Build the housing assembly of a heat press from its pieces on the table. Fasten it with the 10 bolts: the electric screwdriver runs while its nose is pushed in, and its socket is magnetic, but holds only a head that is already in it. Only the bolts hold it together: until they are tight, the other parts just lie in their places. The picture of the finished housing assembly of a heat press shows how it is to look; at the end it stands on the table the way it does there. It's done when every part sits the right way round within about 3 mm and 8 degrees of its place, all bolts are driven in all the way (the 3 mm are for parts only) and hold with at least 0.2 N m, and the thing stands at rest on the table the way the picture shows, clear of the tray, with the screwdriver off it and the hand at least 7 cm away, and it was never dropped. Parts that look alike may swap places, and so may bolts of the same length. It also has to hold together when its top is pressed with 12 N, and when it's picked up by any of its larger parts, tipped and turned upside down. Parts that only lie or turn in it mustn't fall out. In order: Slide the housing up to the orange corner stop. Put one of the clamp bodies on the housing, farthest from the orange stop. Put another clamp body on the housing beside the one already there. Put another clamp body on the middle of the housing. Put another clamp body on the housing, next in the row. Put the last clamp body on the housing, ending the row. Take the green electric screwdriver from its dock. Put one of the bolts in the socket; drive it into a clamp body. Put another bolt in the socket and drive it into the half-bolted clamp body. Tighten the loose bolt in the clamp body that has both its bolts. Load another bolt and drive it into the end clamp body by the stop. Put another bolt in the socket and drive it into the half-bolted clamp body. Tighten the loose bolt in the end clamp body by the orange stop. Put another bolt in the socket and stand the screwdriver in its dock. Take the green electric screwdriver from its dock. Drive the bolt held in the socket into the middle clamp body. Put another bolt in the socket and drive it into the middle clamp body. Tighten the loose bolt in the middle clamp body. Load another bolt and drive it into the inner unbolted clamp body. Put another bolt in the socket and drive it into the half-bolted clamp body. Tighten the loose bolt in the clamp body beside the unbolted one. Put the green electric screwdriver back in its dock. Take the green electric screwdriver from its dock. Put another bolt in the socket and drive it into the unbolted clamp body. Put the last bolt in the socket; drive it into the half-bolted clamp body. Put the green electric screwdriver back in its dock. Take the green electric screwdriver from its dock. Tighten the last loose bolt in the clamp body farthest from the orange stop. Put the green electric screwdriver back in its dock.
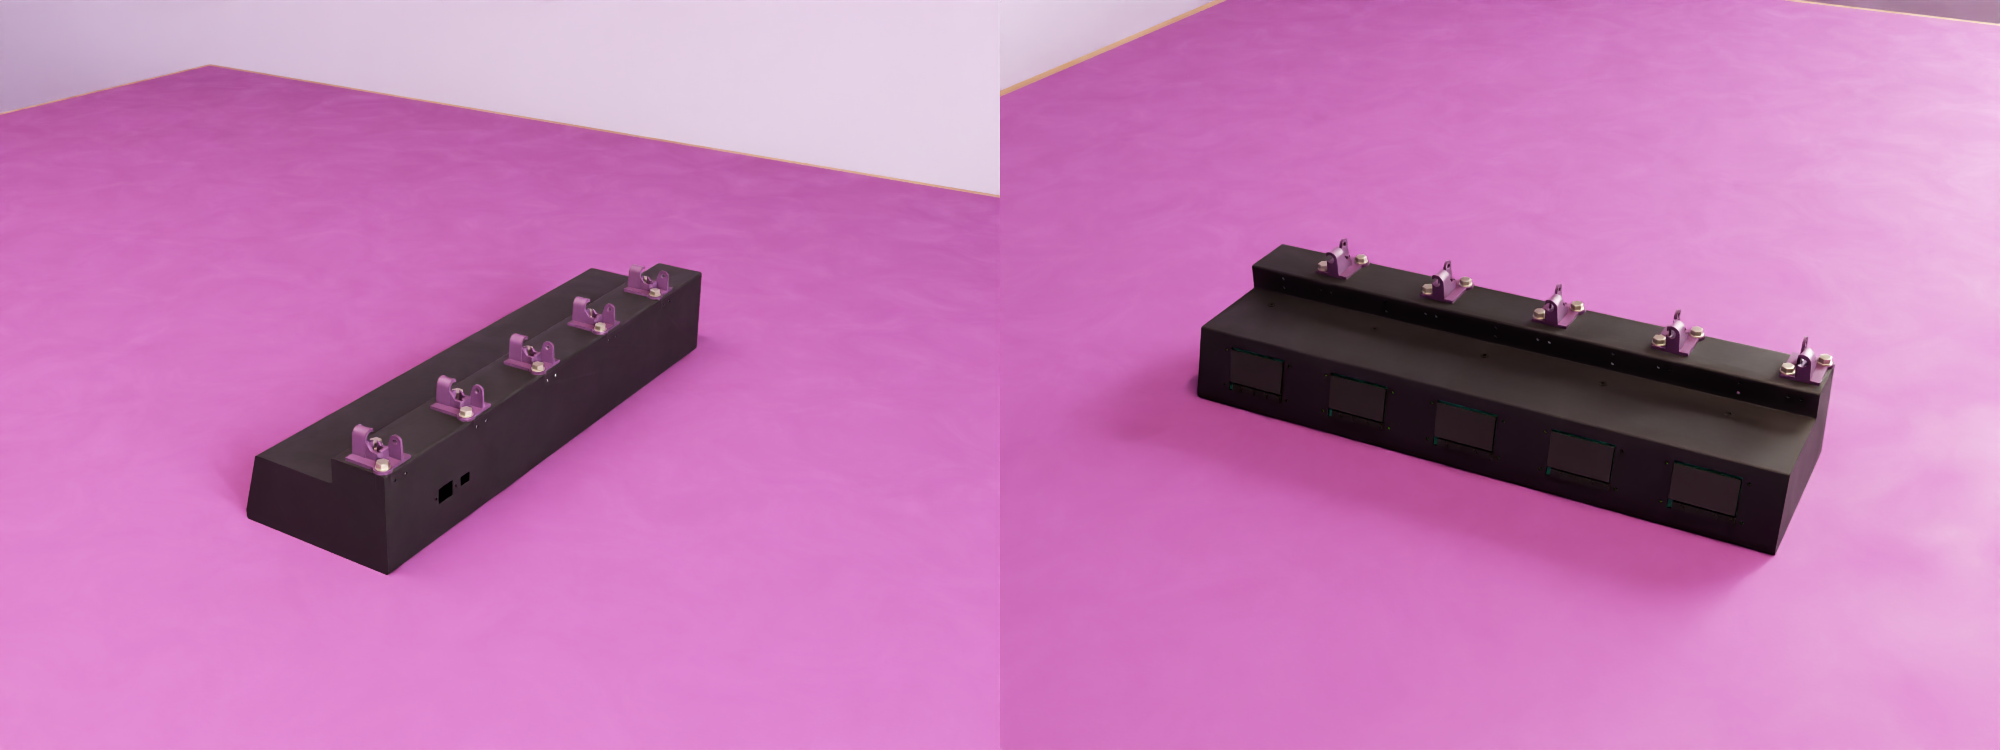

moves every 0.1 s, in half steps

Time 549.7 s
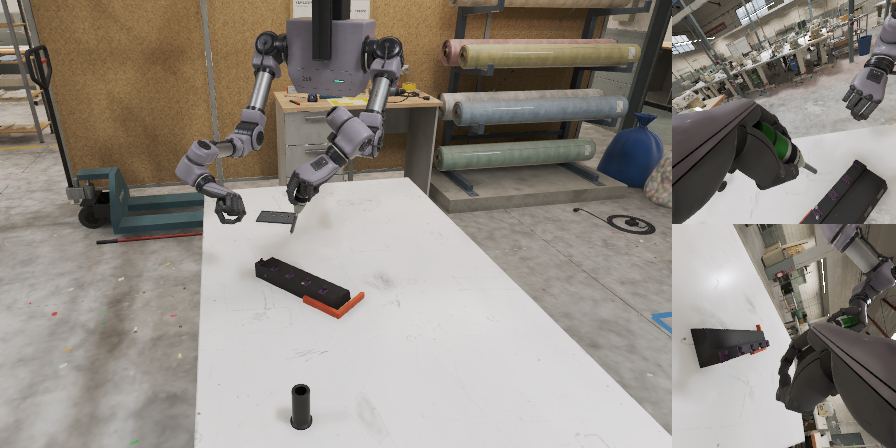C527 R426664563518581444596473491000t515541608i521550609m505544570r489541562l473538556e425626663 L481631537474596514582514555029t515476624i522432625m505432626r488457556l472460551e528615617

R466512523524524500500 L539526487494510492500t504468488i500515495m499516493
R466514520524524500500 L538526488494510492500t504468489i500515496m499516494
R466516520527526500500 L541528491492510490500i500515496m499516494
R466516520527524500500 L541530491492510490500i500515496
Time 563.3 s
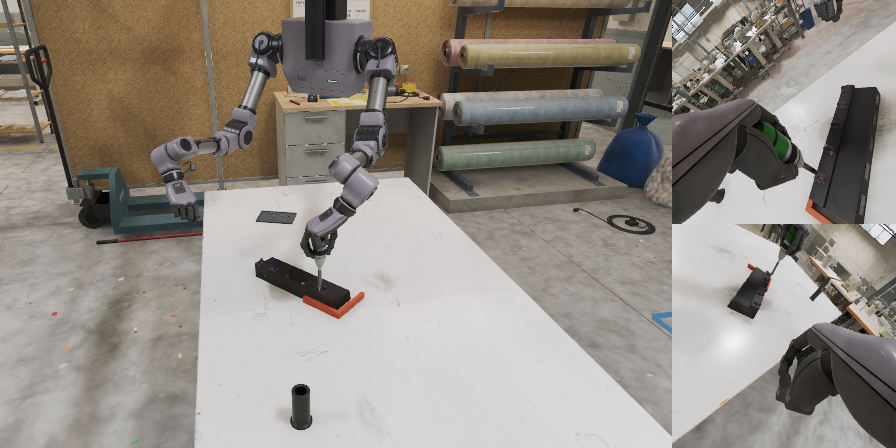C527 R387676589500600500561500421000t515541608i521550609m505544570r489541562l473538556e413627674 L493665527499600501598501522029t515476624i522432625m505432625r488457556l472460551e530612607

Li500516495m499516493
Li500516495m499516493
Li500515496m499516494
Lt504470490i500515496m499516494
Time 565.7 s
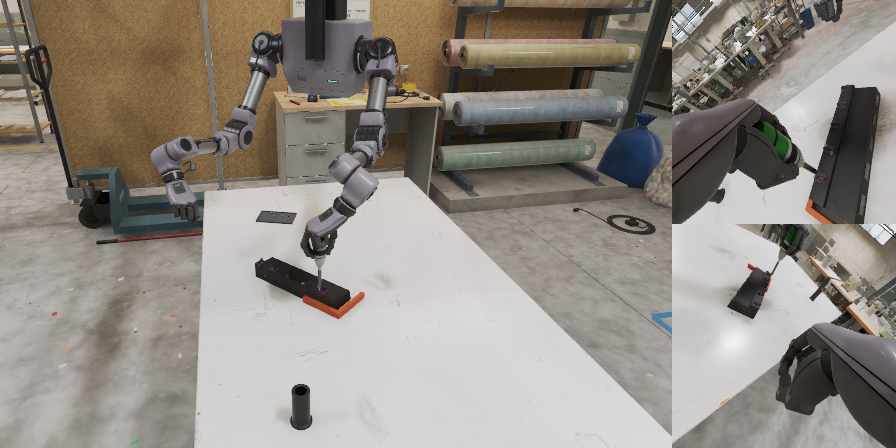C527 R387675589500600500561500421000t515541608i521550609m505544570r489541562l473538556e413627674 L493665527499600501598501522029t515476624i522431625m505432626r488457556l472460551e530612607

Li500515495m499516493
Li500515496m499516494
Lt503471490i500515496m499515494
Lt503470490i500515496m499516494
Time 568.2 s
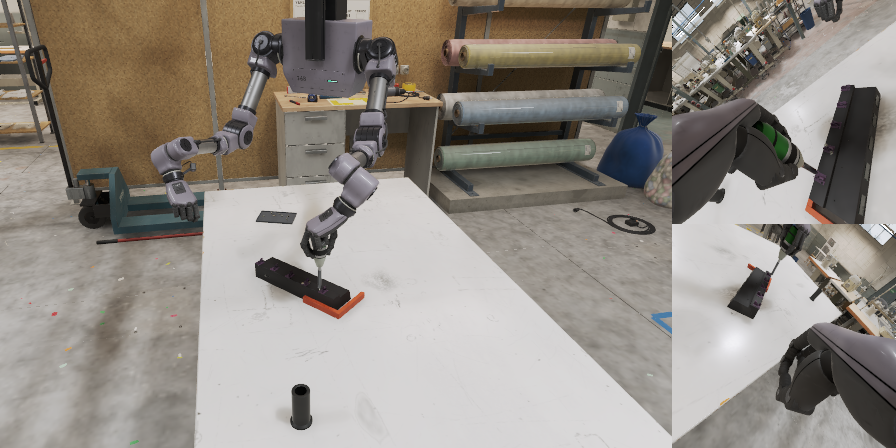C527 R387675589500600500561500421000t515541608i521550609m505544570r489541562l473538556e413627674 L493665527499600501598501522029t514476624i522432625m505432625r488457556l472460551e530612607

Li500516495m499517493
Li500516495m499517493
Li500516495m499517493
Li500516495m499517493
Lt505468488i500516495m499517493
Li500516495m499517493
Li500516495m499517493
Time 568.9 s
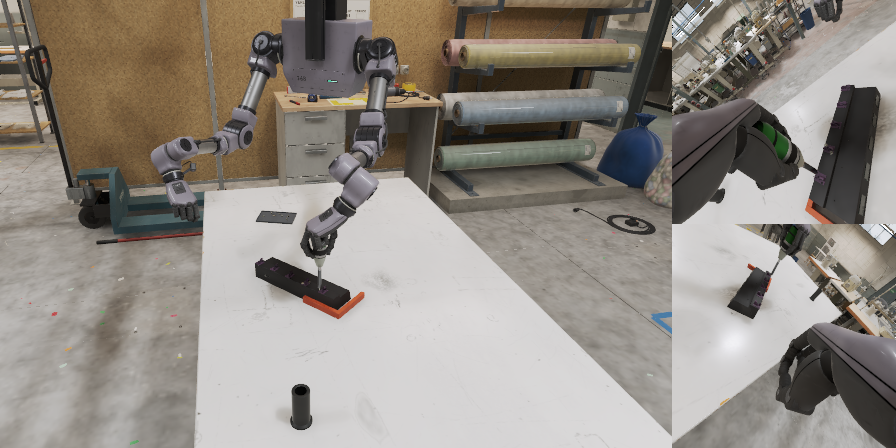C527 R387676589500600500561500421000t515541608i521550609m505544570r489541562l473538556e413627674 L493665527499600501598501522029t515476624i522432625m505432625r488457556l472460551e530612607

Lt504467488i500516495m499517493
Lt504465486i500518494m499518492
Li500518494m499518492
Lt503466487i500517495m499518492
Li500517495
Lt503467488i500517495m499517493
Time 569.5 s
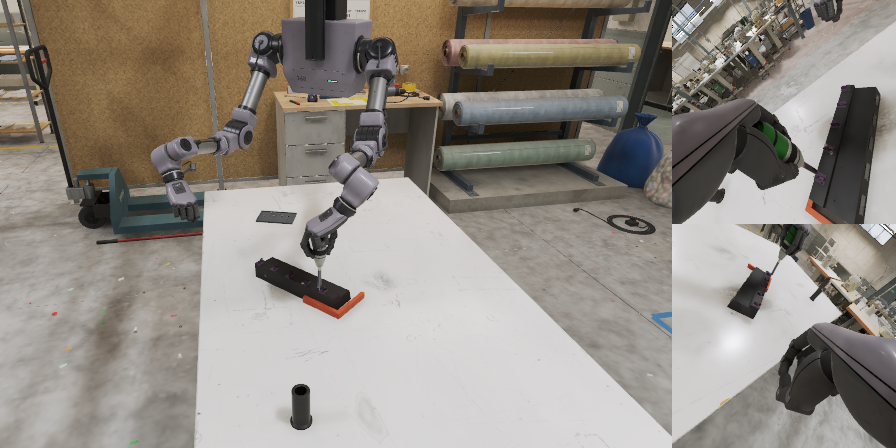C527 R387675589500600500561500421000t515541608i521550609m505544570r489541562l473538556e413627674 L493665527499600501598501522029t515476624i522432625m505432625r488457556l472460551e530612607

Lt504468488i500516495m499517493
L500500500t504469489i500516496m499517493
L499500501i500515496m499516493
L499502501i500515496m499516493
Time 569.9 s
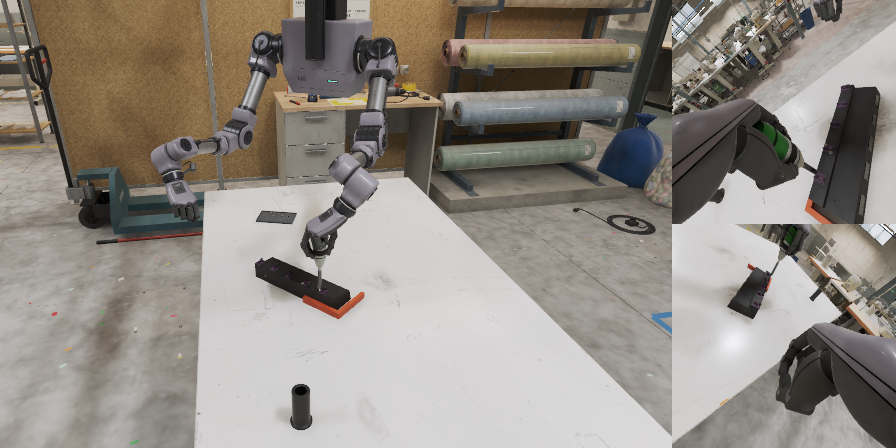C527 R387675589500600500561500421000t515541608i521550609m505544570r489541562l473538556e413627674 L493665527499600501598501522029t515476624i522431626m505432625r488457556l472460551e530612607

Lt503470490i500515496m499516494
L500500500t503471490i500515496m499516494
L499500499i500515496m499515494
L499502499t503472491i500515496m499515494
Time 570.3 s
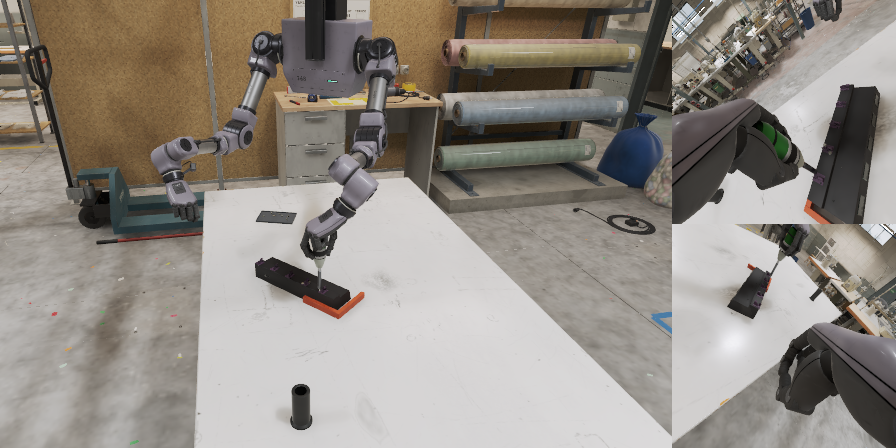C527 R387676589500600500561500421000t515541608i521550609m505544570r489541562l473538556e413627674 L493666527499600501598501522029t515475624i522431626m505432626r488457556l472460551e530612608

Li500514496m499515494
Li500514496m499515494
L500500500i500514496m499515494
L501500501i500514496m499515494
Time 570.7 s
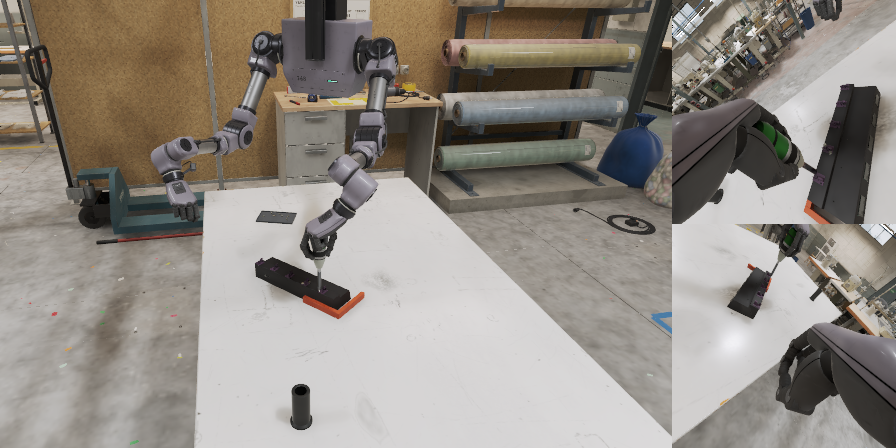C527 R387675589500600500561500421000t515541608i521550609m505544570r489541562l473538556e413627674 L493666527498600501598501522029t515476624i522431626m505432626r488457556l472460551e530612608

L500500503t503471490i500515496m499516494
Lt503470489i500516495m499516493
L499498499t504467488i500517495m499517493
L499500499t504466487i500517495m499518492
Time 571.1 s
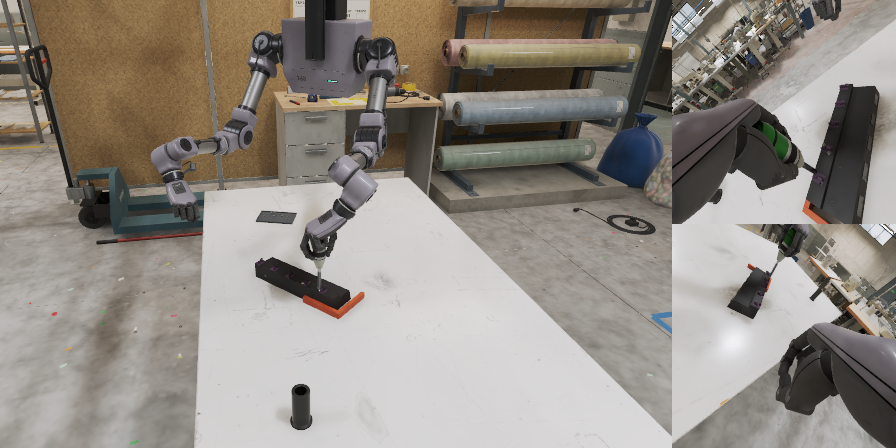C527 R387676589500600500561500421000t515541608i521550609m505544570r489541562l473538556e413627674 L493667527499600501598501522029t515476624i522431625m505432626r488457556l472460551e530612608

Lt504465486i500518495m499519492
L500500500i500518495m499519492
L500500500i500518495m499519492
L500502500t504466487i500518494m499519492
L501502499t504467488i500518495m499518493
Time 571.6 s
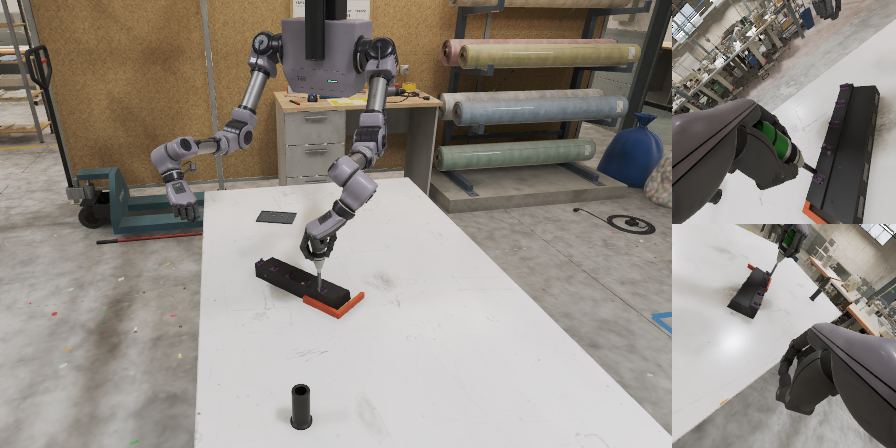C527 R387675589500600500561500421000t515541608i521550609m505544570r489541562l473538556e413627674 L493667527498600501598501522029t515475624i522431626m505432626r488457556l472460551e530612608

L500498500t504470489i500516495m499517493
Li500516495m499517493
Li500516495m499517493
Li500516495m499516493
Li500516495m499516493
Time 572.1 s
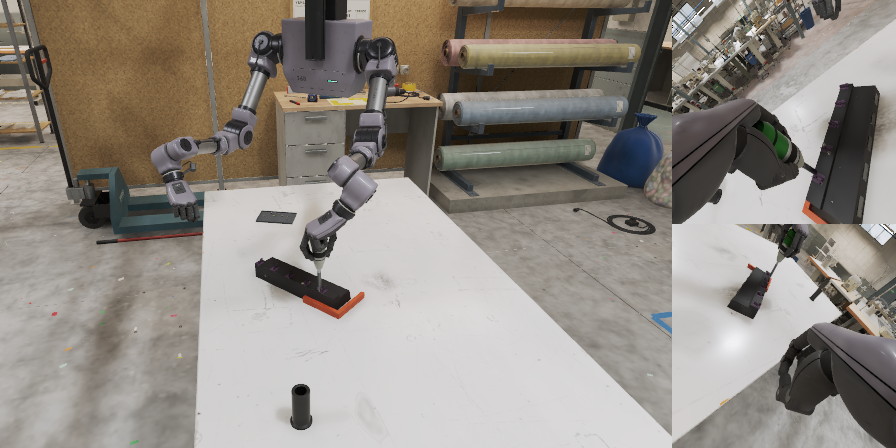C527 R387675589500600500561500421000t515541608i521550609m505544570r489541562l473538556e413627674 L493667527499600501598501522029t515475624i522431625m505432626r488457556l472460551e530612608

L500498500t503470489i500516495m499516493
Lt503470490i500515496
Li500515496m499516494
Li500515496m499516494
Li500515496m499516494
Lt503471490i500515496m499516494
Li500515496m499515494
Li500515496m499515494
Lt503469489i500516495m499517493
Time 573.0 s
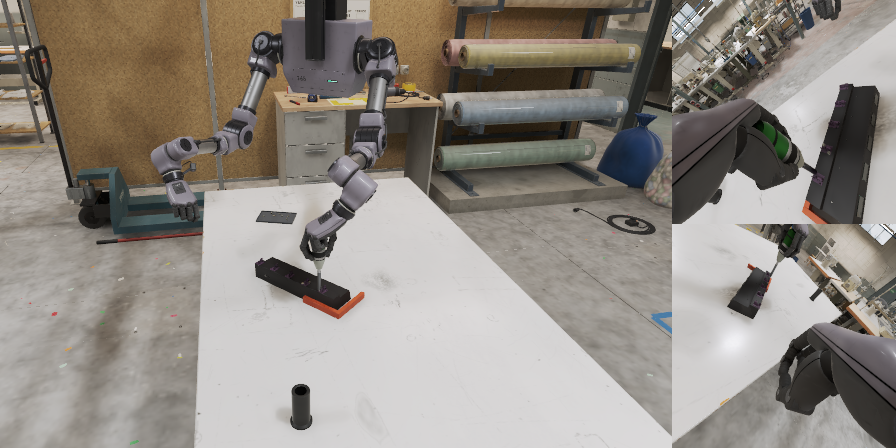C527 R387675589500600500561500421000t515541608i521550609m505544570r489541562l473538556e413627674 L493667527498600501598501522029t515476624i522431626m505432626r488457556l472460551e530612608

Lt503467488i500517495m499518493
Li500517495
Li500517495
Lt504468488i500517495m499518492
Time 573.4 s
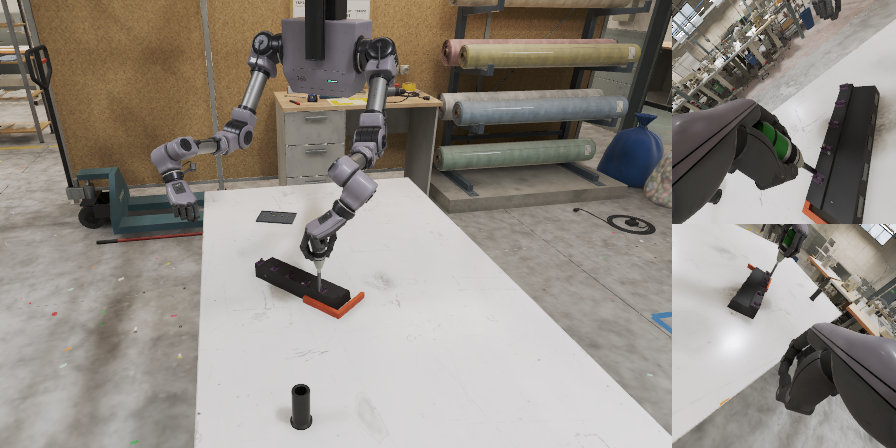C527 R387675589500600500561500421000t515541608i521550609m505544570r489541562l473538556e413627674 L493667527498600501598501522029t514476624i522432626m505432626r488457556l472460551e530612608

Lt504469489i500516496m499517493
Li500516495m499517493
Li500515495m499517493
Lt504470490i500515496m499516493
Li500515496m499516493
Lt505469489i500516496m499517493
Lt504469489i500516495m499517493
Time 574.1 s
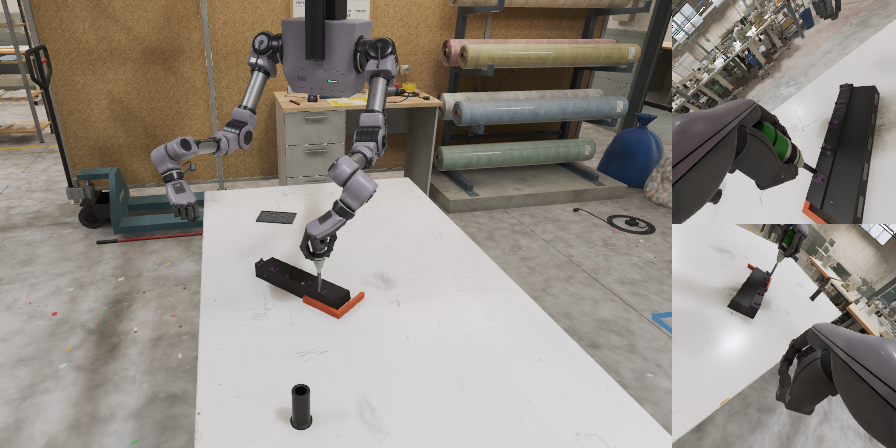C527 R387675589500600500561500421000t515541608i521550609m505544570r489541562l473538556e413627674 L493667527499600501598501522029t515476624i522431626m505432626r488457556l472460551e530612608

Lt504468489i500516495m499517493
Li500517495m499517493
Lt504467488i500517495m499517493
Lt504468488i500516495
Li500516495
Lt504467488i500517495m499517493
Li500517495
Li500517495
Lt503468488i500516495
Lt503469489i500516495m499517493
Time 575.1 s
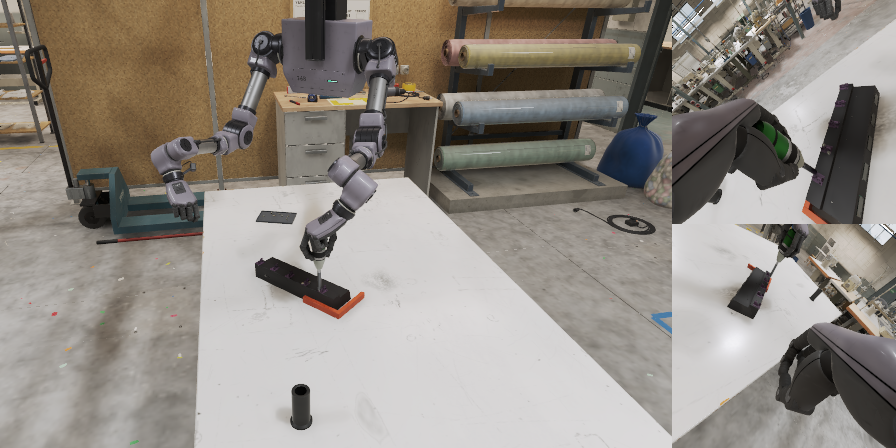C527 R387675589500600500561500421000t515541608i521550609m505544570r489541562l473538556e413627674 L493667527499600501598501522029t515476624i522432625m505432626r488457556l472460551e530612608

Lt503468488i500516495
Lt504467488i500517495m499518492
Li500517495m499518492
L501498499i500517495m499518492
L503498497t504468489i500516496m499517493
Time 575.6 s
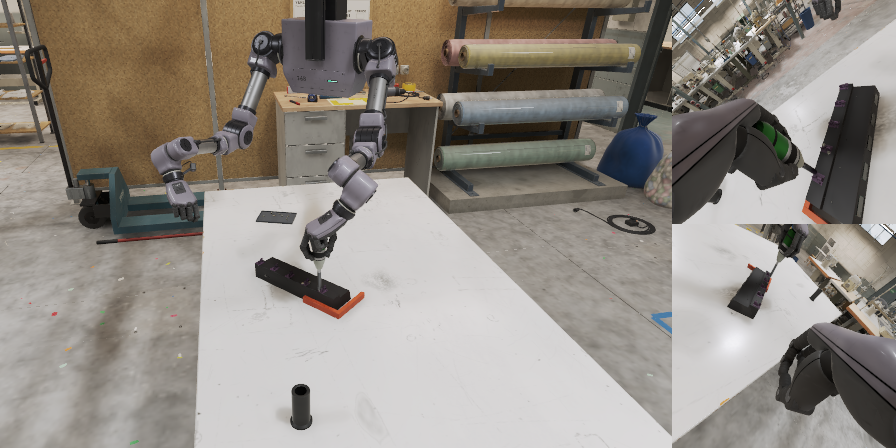C527 R387675589500600500561500421000t515541608i521550609m505544570r489541562l473538556e413627674 L493667527499600501598501522029t514476624i522432625m505432625r488457556l472460551e530612608

Lt504469489i500516495m499517493
L503500500i500516495m499517493
L500498503t504470490i500515496m499516494
L497498503i500515496m499516494
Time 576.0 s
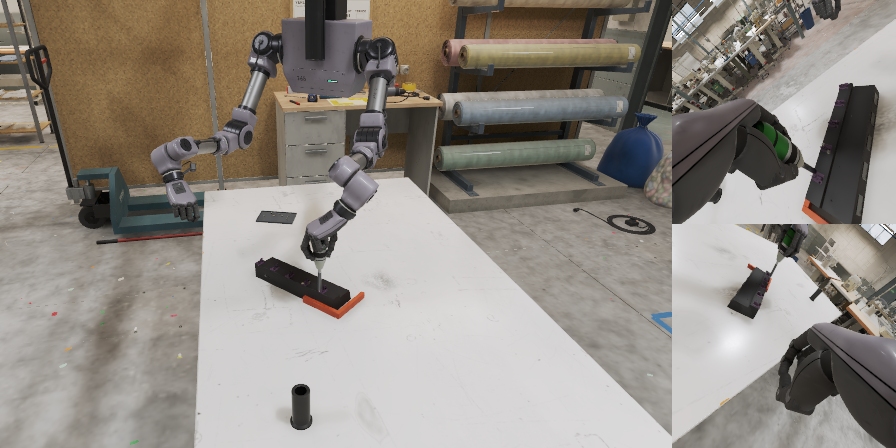C527 R387675589500600500561500421000t515541608i521550609m505544570r489541562l473538556e413627674 L493667528498600501598501522029t515476624i522432626m505432625r488457556l472460551e531613608

L496498499i500515496m499516494
L500498494t504471490i500515496m499516494
Li500515496m499515494
L504498498i500514496m499515494
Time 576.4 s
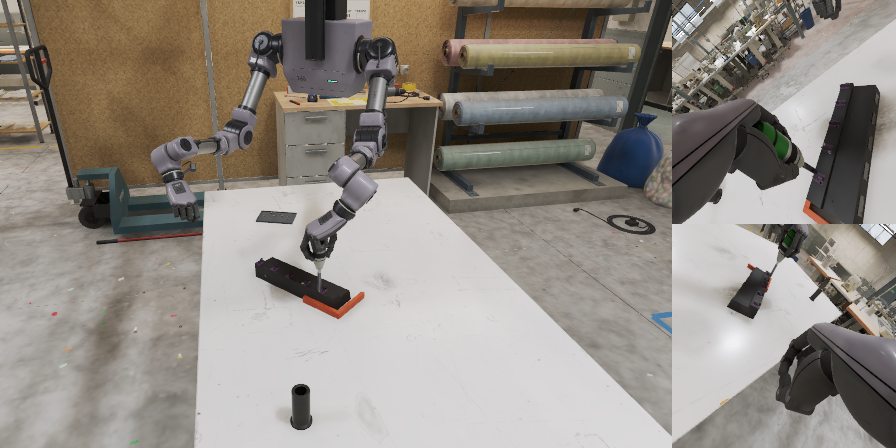C527 R387675589500600500561500421000t515541608i521550609m505544570r489541562l473538556e413627674 L493667527498600501598501522029t515476624i522431626m505432626r488457556l472460551e530612608

L504498501t503470489i500515495m499516493
L503500503t503469489i500516495m499516493
L499500501t503468488i500516495m499517493
Lt503465487i500517495m499518493
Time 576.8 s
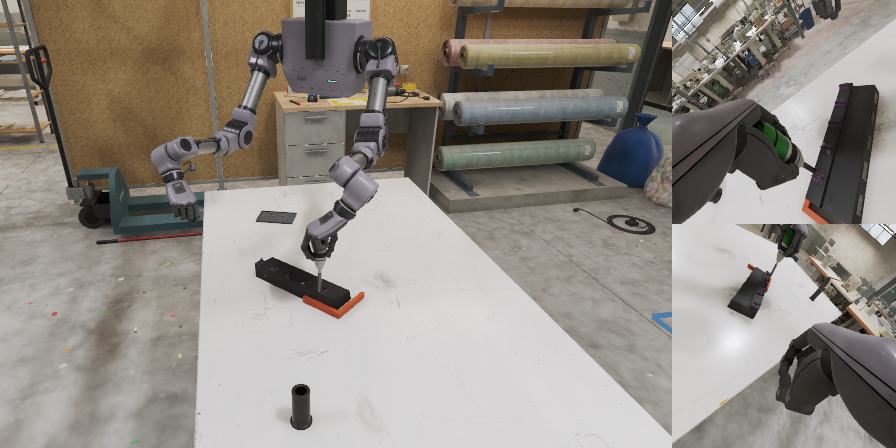C527 R387675589500600500561500421000t515541608i521550609m505544570r489541562l473538556e413627674 L493667527498600501598501522029t515476624i522432625m505432625r488457556l472460551e531613608

L497498500t504464486i500518495m499518492
L499498499t504465486i500518494m499518492
Lt504466487i500517495m499518492
Lt504468488i500516495m499517493
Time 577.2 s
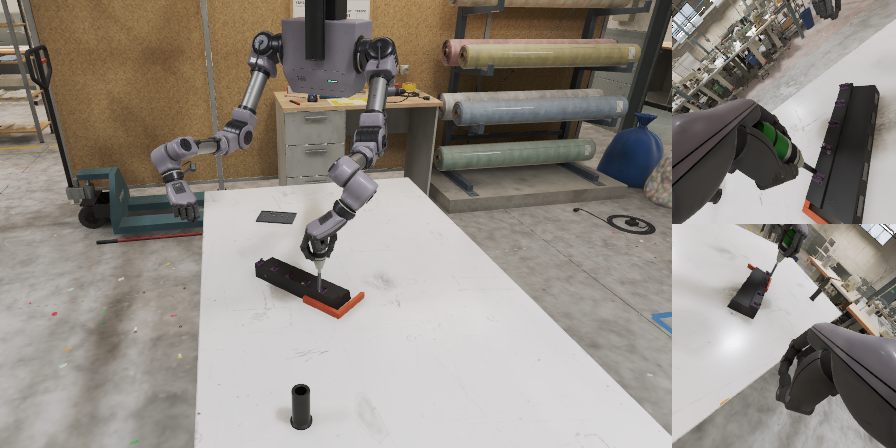C527 R387675589500600500561500421000t515541608i521550609m505544570r489541562l473538556e413627674 L493667527498600501598501522029t515476624i522432625m505432625r488457556l472460551e530612608

Li500516495m499517493
Lt504469489i500516496m499517493
Li500515496m499516493
Li500515495m499516493
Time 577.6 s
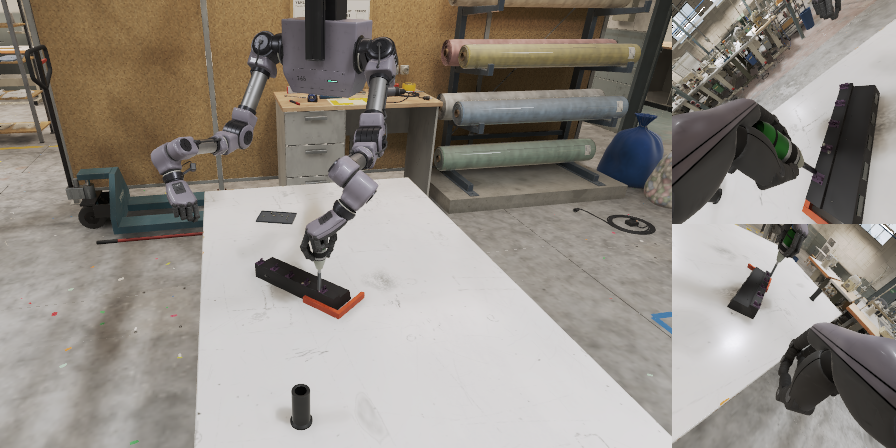C527 R387675589500600500561500421000t515541608i521550609m505544570r489541562l473538556e413627674 L493667527498600501598501522029t515476624i522431626m505432626r488457556l472460551e530612608

Lt503470490i500515496m499516494
Li500515496m499516494
Li500515496m499516494
Li500515496
Li500515496m499516494
Lt503471490i500515496m499515494
Li500515496m499515494
Li500515496m499515494
Lt503469489i500516495m499516493
Lt503468488i500517495m499517492
Lt503467488i500517495m499518492
Li500517495
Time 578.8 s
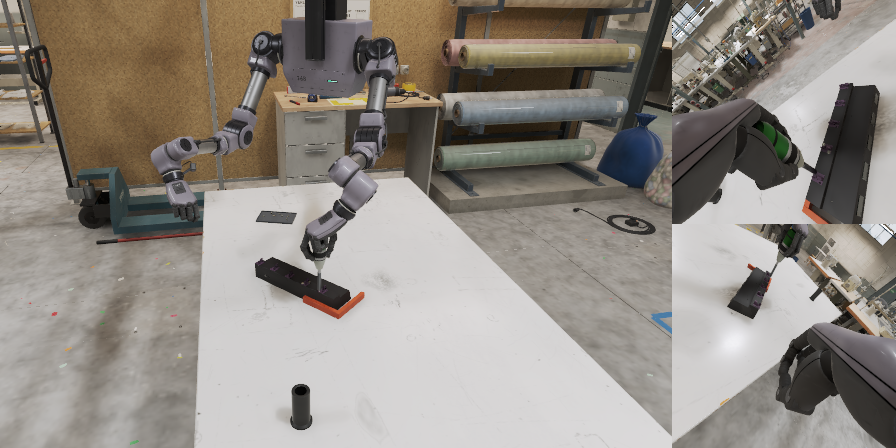C527 R387675589500600500561500421000t515541608i521550609m505544570r489541562l473538556e413627674 L493667527498600501598501522029t515476624i522432625m505432625r488457556l472460551e530612608

Lt504466487i500517495m499518492
Lt504467488i500517495m499517493
Lt504468488i500516495m499517493
Li500516495m499517493
Lt503468489i500516495m499517493
Li500516495m499516493
Li500516496m499516493
Lt504469489i500515496m499516493
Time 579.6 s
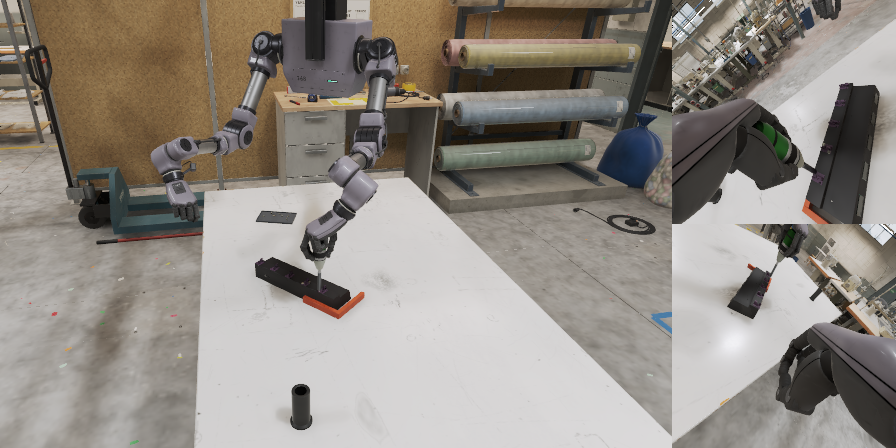C527 R387675589500600500561500421000t515541608i521550609m505544570r489541562l473538556e413627674 L493667527499600501598501522029t514476624i522432625m505432625r488457556l472460551e530612608

Li500515495m499516493
Lt504470490i500515496m499516494
Lt504471490i500515496m499515494
Lt504470490i500515496m499516494
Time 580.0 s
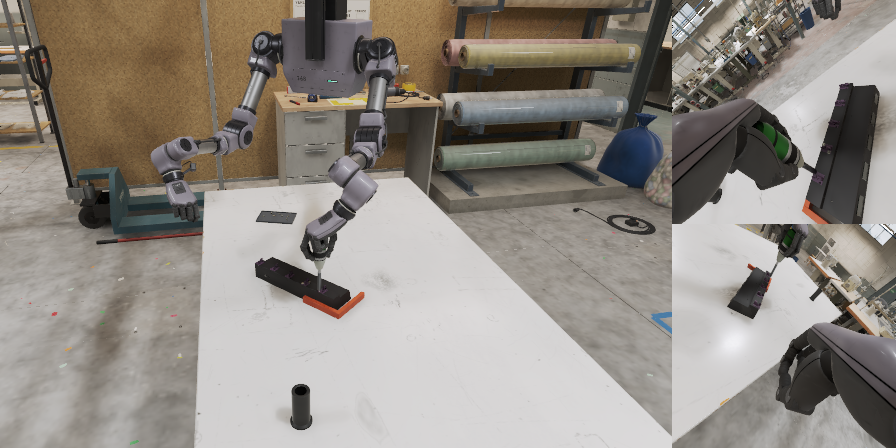C527 R387675589500600500561500421000t515541608i521550609m505544570r489541562l473538556e413627674 L493667527499600501598501522029t514476624i522432625m505432625r488457556l472460551e530612608

Li500515496m499516494
Li500515496m499515494
Lt503471490i500515496m499515494
Li500514496m499515494
Li500514496m499515494
Lt503469489i500516495m499516493
L500500500t504467488i500517495m499517493
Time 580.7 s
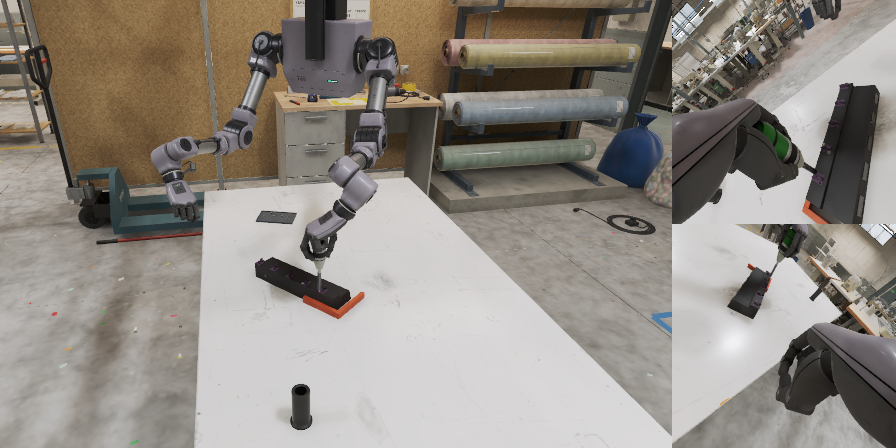C527 R387675589500600500561500421000t515541608i521550609m505544570r489541562l473538556e413627674 L493667527498600501598501522029t514476624i522432625m505432625r488457556l472460551e530612608

L500502500i500517495m499517493
L500504500i500517495m499518493
L500508503t504468488i500516495m499517493
L500510503t504468489i500516495m499517493
L502510504t504468488i500516495m499517493
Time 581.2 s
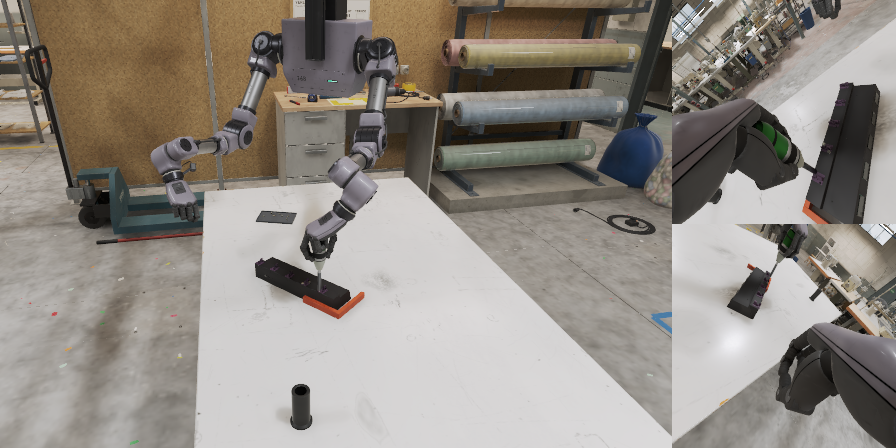C527 R387675589500600500561500421000t515541608i521550609m505544570r489541562l473538556e413627674 L493668527498600501598501522029t515476624i522432625m505432625r488457556l472460551e530612608

L502510504t504466487i500517495m499518492
Li500517495m499518492
Lt504465486i500518494m499518492
Li500518494m499518492
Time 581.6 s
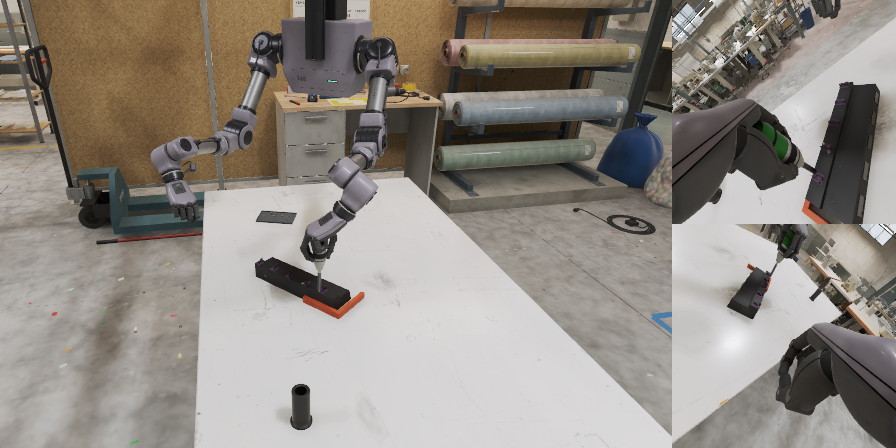C527 R387675589500600500561500421000t515541608i521550609m505544570r489541562l473538556e413627674 L493668527498600501598501522029t514476624i522432625m505432625r488457556l472460551e530613608

Lt505464486i500518494
Lt505463485i500518494m499519492
Lt505462484i499519494
Li499519494
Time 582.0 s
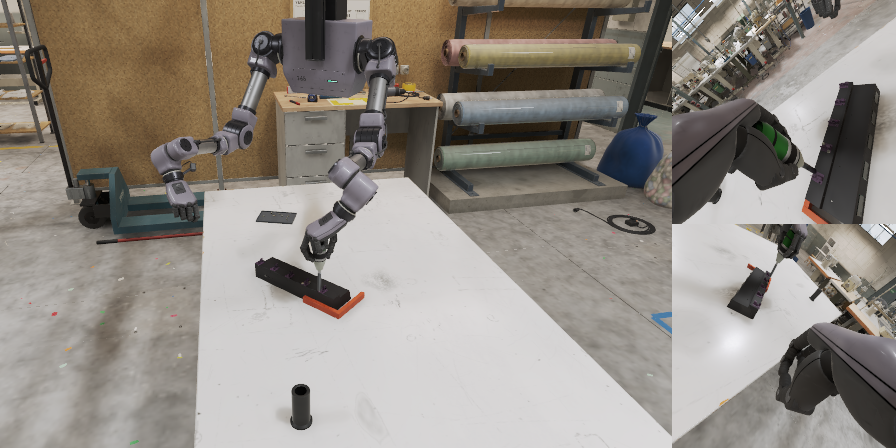C527 R387675589500600500561500421000t515541608i521550609m505544570r489541562l473538556e413627674 L493668527498600501598501522029t514476624i522432625m505432625r488457556l472460551e530613608

Lt505462485i499519495
Lt505463485i499519494
Lt505464486i500518494
Lt504467488i500517495m499517493
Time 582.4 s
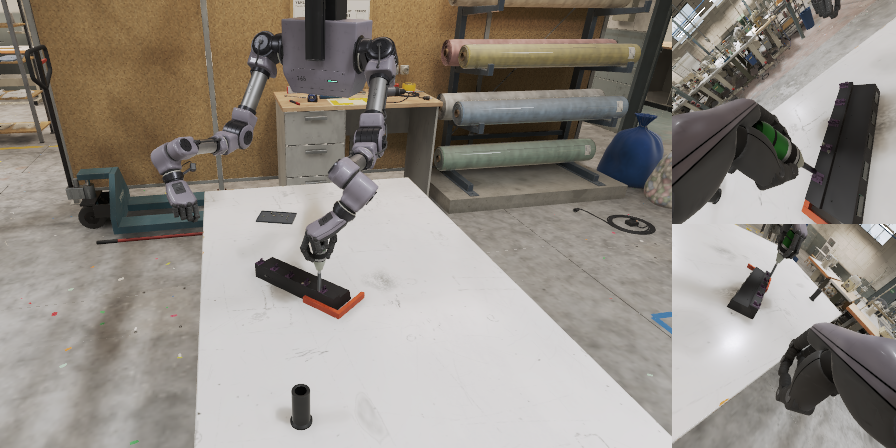C527 R387675589500600500561500421000t515541608i521550609m505544570r489541562l473538556e413627674 L493668527498600501598501522029t515476624i522432625m505432625r488457556l472460551e530613608

Lt504469489i500516496m499516494
Li500515496m499516494
Lt504470490i500515496m499515494
Lt503471491i500515496m499515494
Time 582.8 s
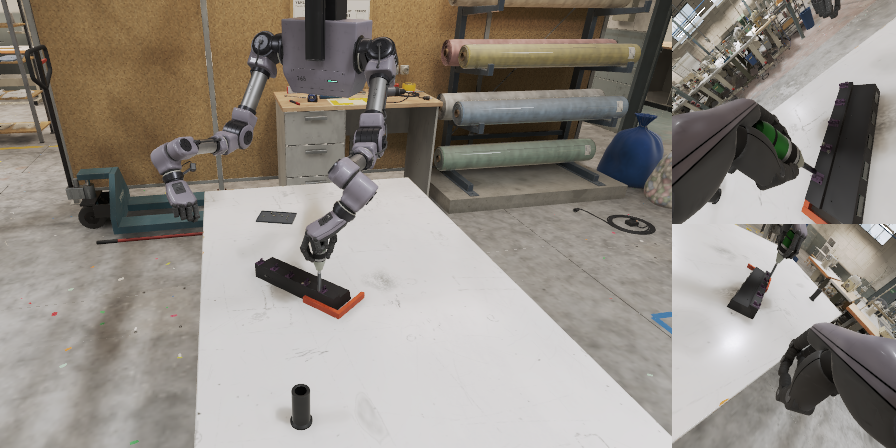C527 R387675589500600500561500421000t515541608i521550609m505544570r489541562l473538556e413627674 L493668527498600501598501522029t515476624i522432626m505432625r488457556l472460551e530613608

Li500515496m499515494
Li500515496m499515494
Lt503471490i500515496m499515494
Lt503467488i500517495m499517493
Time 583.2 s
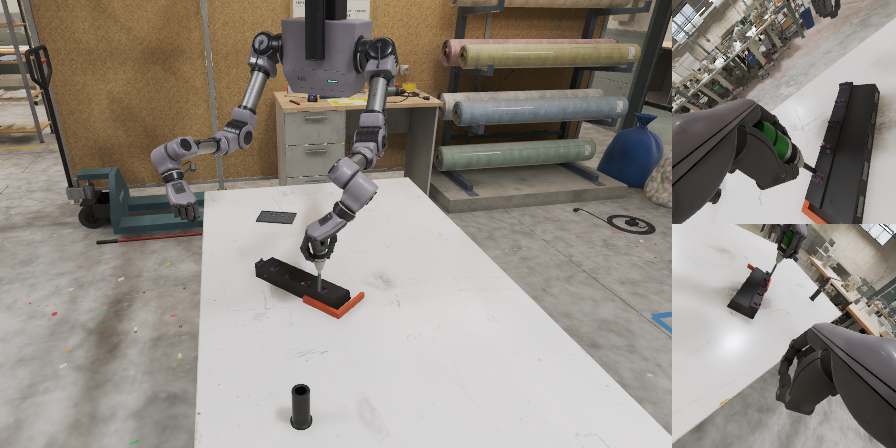C527 R387675589500600500561500421000t515541608i521550609m505544570r489541562l473538556e413627674 L493668527498600501598501522029t515476624i522432626m505432625r488457556l472460551e530613608

L501504501t503465487i500518495m499518493
L500500500t504463485i499519494m499519492
L500498500t504462485i499519494
L497498500t505463485i499519494
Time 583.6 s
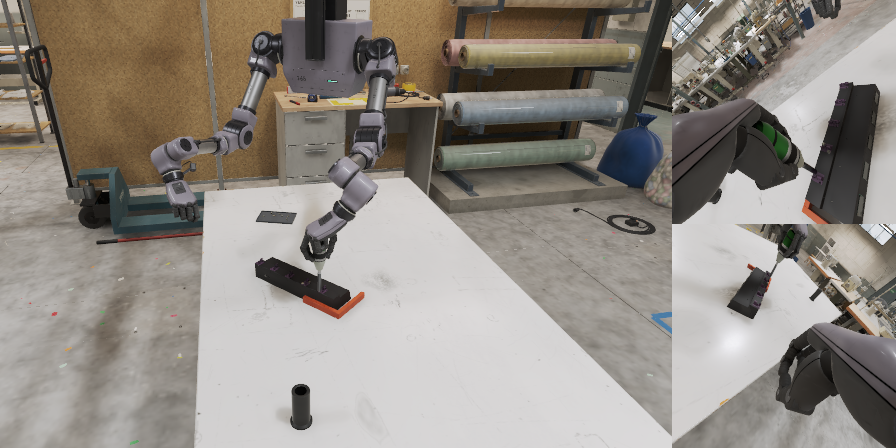C527 R387675589500600500561500421000t515541608i521550609m505544570r489541562l473538556e413627674 L493668527498600501598501522029t514476624i522432626m505432625r488457556l472460551e530612608

L493498502498500496500i500519494
L486498504495500490500t505465486i500518494m499518492
L479500508492500485500t504467488i500517495m499517493
L474500511489500479500t504469489i500516495m499516493
